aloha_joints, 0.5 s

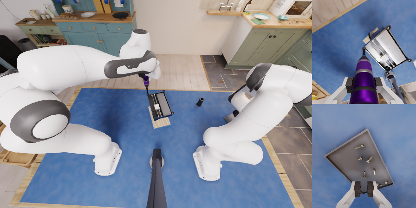R joints -22 21 -18 145 29 18 29, 372 -670 44, 1 4 -100, -100 9 -1, 12. L joints 17 -14 16 126 4 67 5, 464 92 384, 1 -1 -100, -42 -91 0, 37. Camera -89 3 901, 55 2 -83, 4 -100 0
[0.289, -0.240, 0.275, 2.193, 0.072, 1.173, 0.091, 0.46, -0.392, 0.361, -0.315, 2.538, 0.498, 0.314, 0.502, 0.15]

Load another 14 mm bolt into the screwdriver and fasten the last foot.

[0.289, -0.240, 0.274, 2.190, 0.074, 1.177, 0.090, 0.00, -0.395, 0.415, -0.293, 2.529, 0.523, 0.248, 0.495, 0.15]
